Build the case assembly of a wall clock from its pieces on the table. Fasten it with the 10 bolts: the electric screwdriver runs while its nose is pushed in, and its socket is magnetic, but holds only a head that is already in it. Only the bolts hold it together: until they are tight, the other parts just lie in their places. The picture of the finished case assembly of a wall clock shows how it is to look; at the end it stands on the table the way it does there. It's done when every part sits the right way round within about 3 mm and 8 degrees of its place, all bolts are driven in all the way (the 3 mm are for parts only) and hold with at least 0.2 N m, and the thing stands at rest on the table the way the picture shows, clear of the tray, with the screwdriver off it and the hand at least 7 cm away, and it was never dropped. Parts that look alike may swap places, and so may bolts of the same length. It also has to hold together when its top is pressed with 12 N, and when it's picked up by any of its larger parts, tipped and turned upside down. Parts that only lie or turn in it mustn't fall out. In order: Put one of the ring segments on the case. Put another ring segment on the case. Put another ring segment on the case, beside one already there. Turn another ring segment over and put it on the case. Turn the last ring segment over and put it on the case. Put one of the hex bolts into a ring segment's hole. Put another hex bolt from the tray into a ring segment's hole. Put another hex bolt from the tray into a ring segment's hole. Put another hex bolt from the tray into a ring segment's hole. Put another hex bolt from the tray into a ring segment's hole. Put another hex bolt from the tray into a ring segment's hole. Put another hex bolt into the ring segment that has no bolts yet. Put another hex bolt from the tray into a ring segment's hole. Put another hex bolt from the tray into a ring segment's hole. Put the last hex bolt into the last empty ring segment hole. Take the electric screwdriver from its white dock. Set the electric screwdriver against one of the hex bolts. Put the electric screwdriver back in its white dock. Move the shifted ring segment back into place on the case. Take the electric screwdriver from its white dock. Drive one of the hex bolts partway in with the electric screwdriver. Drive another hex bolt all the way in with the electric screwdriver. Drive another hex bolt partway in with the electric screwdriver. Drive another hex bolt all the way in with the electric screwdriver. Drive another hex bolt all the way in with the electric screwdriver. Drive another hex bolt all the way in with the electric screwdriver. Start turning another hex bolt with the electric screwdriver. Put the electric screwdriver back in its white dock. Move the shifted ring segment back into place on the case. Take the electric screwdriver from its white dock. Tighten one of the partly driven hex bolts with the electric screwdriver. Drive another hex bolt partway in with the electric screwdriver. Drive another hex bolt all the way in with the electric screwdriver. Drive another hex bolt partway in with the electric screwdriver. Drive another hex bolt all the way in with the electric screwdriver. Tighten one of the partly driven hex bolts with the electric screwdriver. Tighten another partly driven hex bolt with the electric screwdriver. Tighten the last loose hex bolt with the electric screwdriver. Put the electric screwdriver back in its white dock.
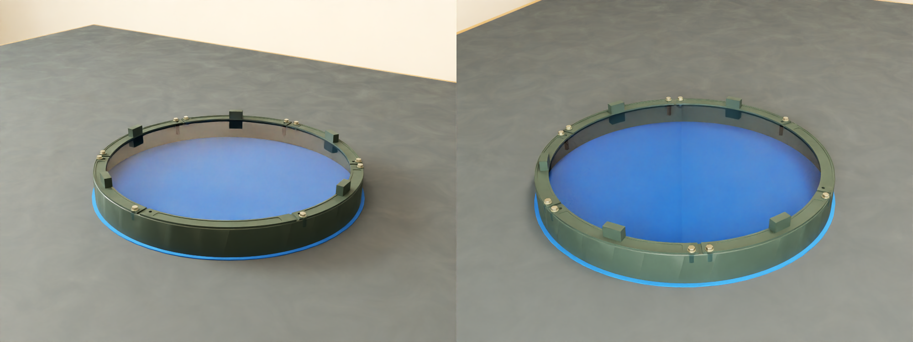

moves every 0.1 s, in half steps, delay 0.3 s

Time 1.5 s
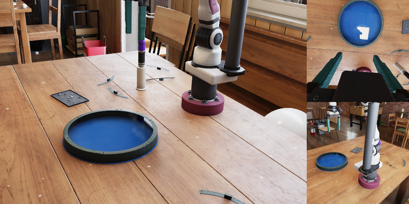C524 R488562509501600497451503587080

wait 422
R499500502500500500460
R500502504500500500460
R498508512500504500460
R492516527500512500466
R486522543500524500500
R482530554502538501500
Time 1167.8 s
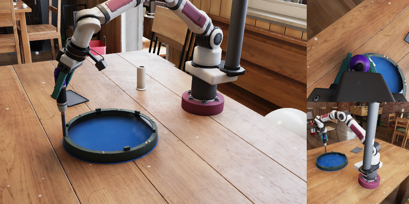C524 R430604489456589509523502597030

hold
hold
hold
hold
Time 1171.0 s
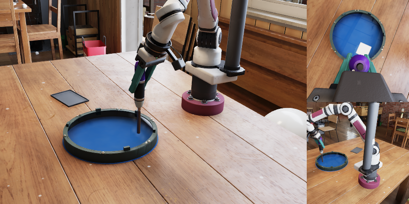C524 R491596483464589528565503576030

hold
hold
hold
hold
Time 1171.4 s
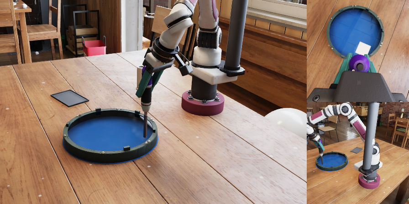C524 R494599482465589528566503575030

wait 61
R500500500
R501502498
R502504496
R505506496
R505508496
R505508496
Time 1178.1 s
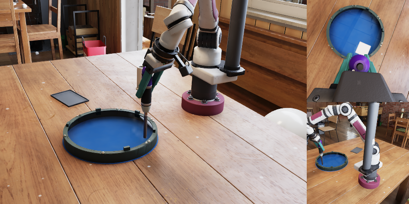C524 R494599482465589528566503575030

R504506497
R503506499
R501506498
R501506498
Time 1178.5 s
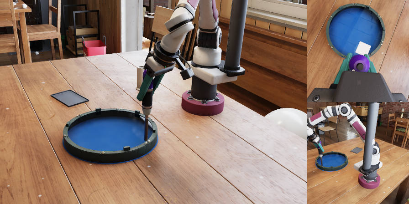C524 R495601481464589528566503575030

R500508500
R500508500
R500510500
R500510500
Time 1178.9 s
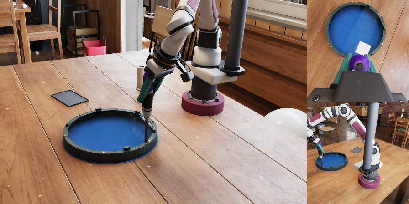C524 R495602481464589528566503575030

R499510502
hold
R499506502
hold
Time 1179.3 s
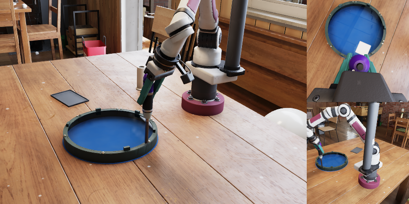C524 R495604481465589528566502575030

hold
hold
hold
hold
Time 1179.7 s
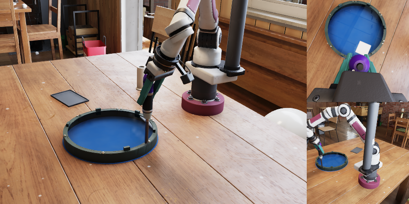C524 R495604481465589528566503575030

hold
hold
R499506502
hold
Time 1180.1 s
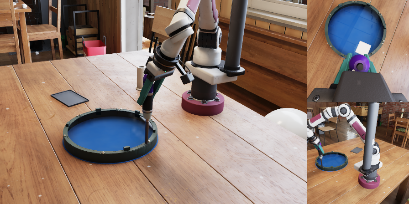C524 R495604481465589528566503575030

hold
R499506502
hold
hold
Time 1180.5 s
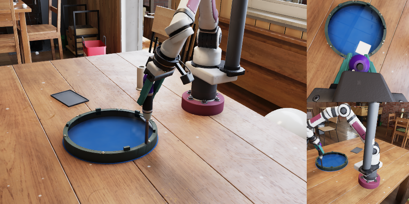C524 R495604481465589528566503575030

hold
R497506501
hold
hold
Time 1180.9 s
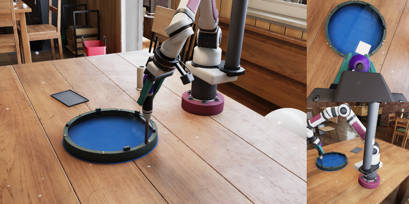C524 R495604481465589528566503575030

hold
hold
hold
hold
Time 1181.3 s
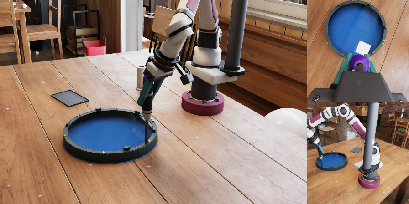C524 R495604481465589528566502576030

hold
hold
hold
hold
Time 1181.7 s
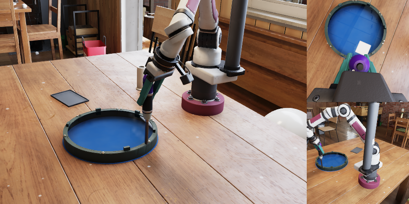C524 R495604481465589528566502575030

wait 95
R499498502
R499488502
R495468509500504500500
R492446519502506501500
R485448540502508501500
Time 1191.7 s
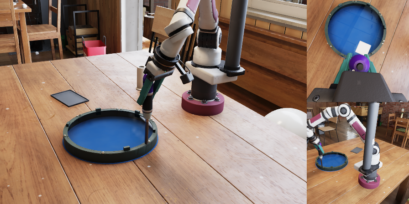C524 R495604481465589528566502575030

R479462564502510501500
R471476582501512503500
R468484594502514501500
R465486599502516501500
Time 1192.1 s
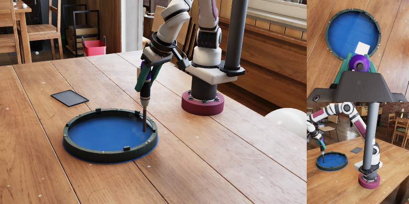C524 R493595487466589529569503572030

R465486599502518501500
R468488601504520502500
R472488603504520502500
R475484605502522501500
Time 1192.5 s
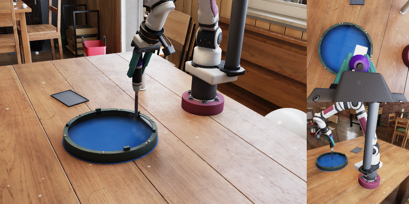C524 R486592507469589532576503564030

R478482604503522499500
R483482607504522500500
R488484607504524502500
R490484606502526501500
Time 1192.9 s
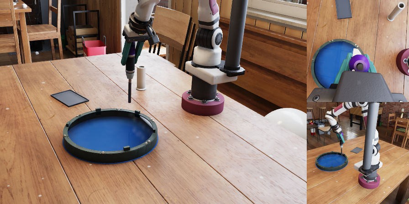C524 R480589529474589537585503552030

R493482605503526499500
R499482604503526499500
R503484604504526502500
R507484604504526502500
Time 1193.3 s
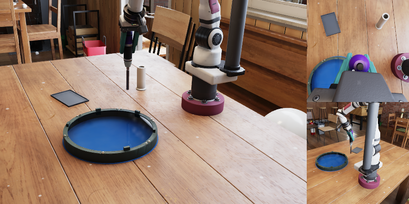C524 R478586552481589541593503537030

R512482604503528499500
R519482604503530499500
R524484604503530499500
R527484601503530499500
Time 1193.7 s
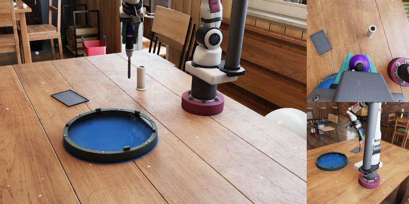C524 R479583574489589544598503518030

R529482598503530499500
R532484597503528499500
R532490597503524499500
R524508577502518501500
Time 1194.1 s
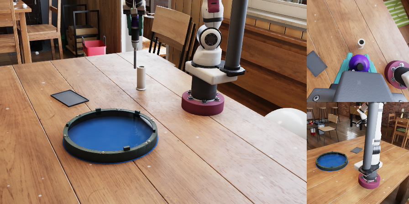C524 R484580596500589545600502496030

R514530551502512501500
R506558526503506499500
R503580511501504498500
R501586503500502500500
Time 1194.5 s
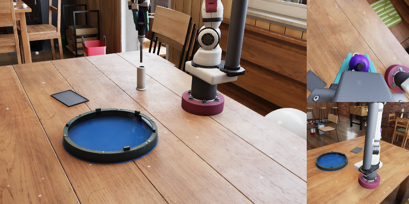C524 R490581614507590544598502480030

R500582500
R501562498
R498540499
R498522499
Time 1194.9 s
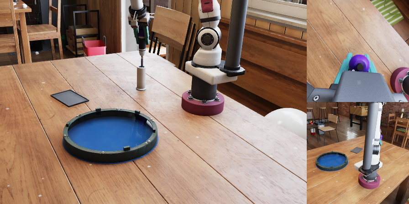C524 R490598616509589545597502478030

R499510497
R501504498
hold
hold
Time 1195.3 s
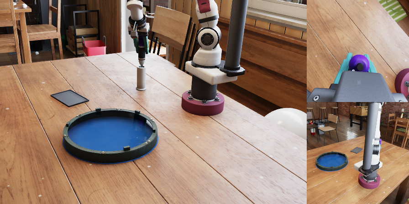C524 R490606616508589544597502478030

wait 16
R498500499
R498504499
R500506500
R500508500
R501510498
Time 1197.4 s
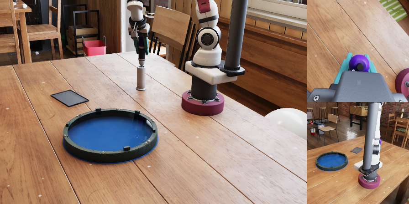C524 R490606616508589544598502478030

R501512498
R501512498
R498508499
R498504499
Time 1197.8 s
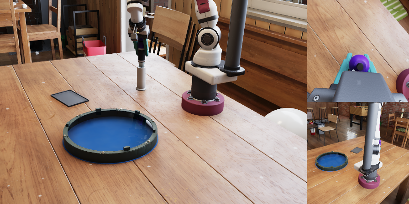C524 R490608616508589544598502478030

hold
hold
hold
hold
